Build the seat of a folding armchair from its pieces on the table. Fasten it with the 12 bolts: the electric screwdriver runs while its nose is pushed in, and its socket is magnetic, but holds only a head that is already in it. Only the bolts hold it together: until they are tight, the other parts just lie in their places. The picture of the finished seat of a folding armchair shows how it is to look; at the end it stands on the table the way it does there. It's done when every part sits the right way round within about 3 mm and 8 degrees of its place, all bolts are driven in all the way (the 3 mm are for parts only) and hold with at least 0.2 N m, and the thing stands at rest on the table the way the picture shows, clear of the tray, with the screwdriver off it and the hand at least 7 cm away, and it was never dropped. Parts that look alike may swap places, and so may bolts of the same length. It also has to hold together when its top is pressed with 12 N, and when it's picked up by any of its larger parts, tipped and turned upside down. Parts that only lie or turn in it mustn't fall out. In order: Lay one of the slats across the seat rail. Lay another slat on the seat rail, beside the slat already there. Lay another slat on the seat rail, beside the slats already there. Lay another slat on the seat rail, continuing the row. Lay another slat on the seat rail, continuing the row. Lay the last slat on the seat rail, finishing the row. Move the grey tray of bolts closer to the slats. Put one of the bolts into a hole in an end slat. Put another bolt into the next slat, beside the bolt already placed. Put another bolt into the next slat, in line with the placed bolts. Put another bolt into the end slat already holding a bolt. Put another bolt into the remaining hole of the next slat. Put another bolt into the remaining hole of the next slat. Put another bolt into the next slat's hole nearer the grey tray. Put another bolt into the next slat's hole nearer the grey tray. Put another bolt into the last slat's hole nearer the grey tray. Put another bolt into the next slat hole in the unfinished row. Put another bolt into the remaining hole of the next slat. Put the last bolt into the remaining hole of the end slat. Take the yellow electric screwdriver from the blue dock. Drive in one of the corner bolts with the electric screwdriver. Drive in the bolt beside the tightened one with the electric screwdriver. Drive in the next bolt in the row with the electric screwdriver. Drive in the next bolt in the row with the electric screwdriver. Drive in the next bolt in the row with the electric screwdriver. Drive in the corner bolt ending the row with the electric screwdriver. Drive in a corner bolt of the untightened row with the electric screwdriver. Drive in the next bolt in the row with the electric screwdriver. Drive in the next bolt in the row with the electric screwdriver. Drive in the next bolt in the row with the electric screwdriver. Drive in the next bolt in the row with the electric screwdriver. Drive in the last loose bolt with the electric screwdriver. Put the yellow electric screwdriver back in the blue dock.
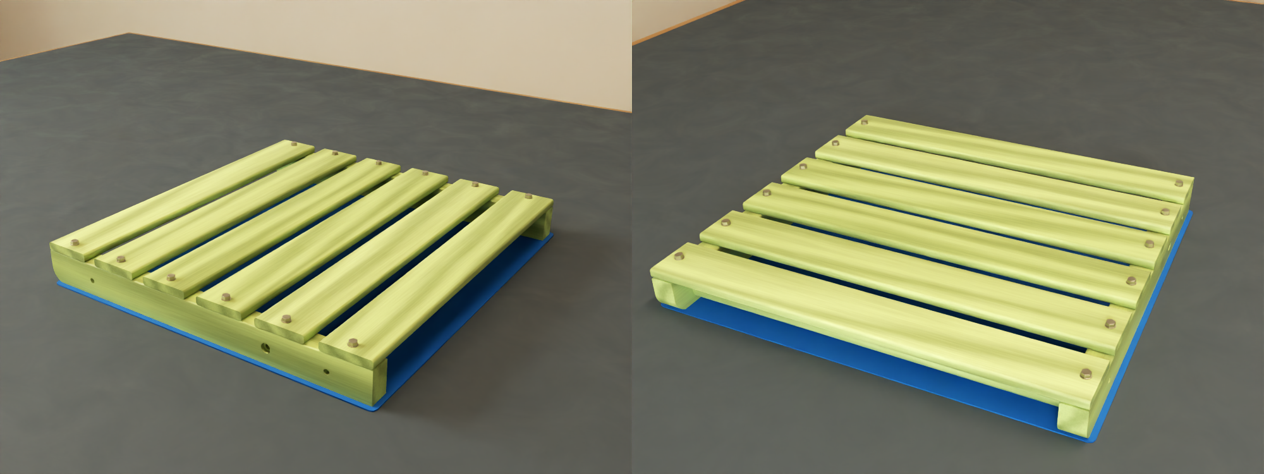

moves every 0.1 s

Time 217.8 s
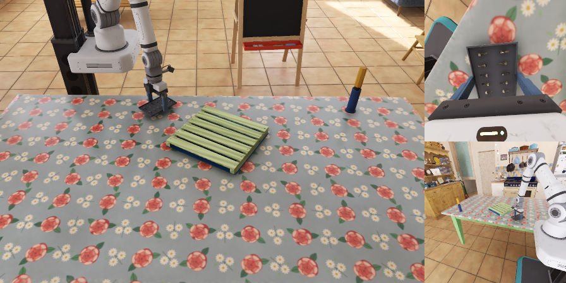C540 R439721580500600500572500430096e419575607

R502503502
R500502500
hold
R499499500
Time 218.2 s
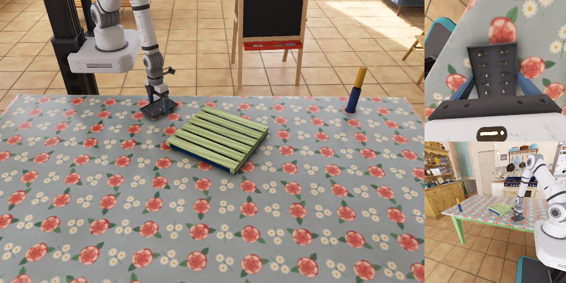C540 R440724581500600500572500430096e421577606

R499499500
hold
R500499500
hold
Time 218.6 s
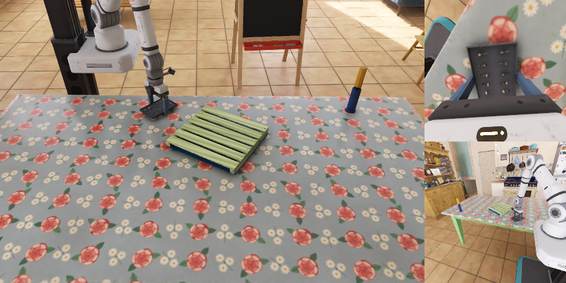C540 R440724581500600500572500430096e421578605

hold
hold
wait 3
R500500500
R500502501
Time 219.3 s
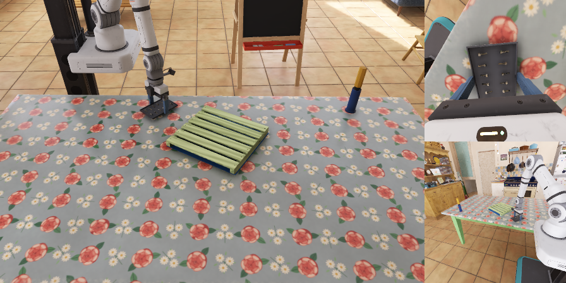C540 R440725581500600500572500430096e421578605

R500502501
R500501500
R499500500
R499500500
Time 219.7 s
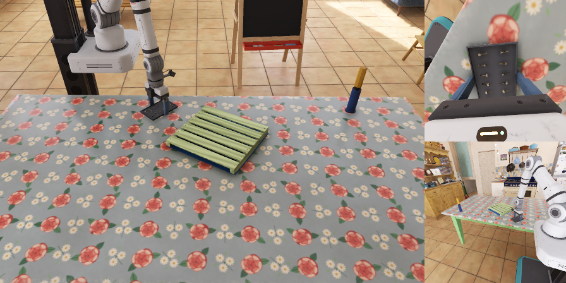C540 R440727581500600500572500430096e422579604

R500499501
R500499501
R500500501
R500501500
